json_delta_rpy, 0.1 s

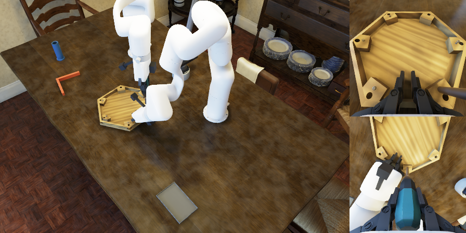R 316 100 206, 1 1 -100, -80 -59 -1, 33. L 380 98 36, 6 -74 -67, -100 -8 0, 13. Camera 828 887 1084, -42 -48 -77, -75 66 0

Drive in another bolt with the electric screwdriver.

{"right": {"position": {"x": -1.4, "y": -1.8, "z": 12.3}, "grip": 0.23}}
